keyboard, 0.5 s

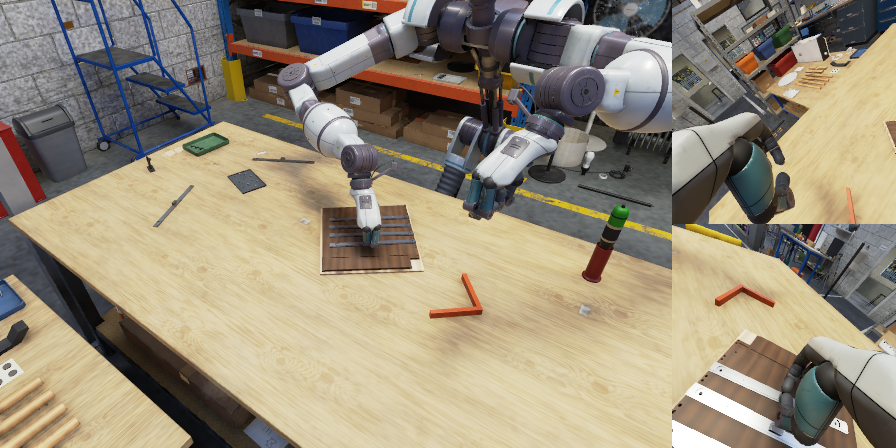R 89 818 997, 8 99 11, -2 11 -99, 0, tips 24 45 133, 28 67 135, 9 54 85. L 282 490 672, 0 100 0, 82 0 58, 5, tips 24 -40 133, 27 -76 135, 9 -55 93. Base. Camera 844, -2 60 80, 100 3 0

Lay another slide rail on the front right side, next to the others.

R> r6 w1 middle 0 1 -4
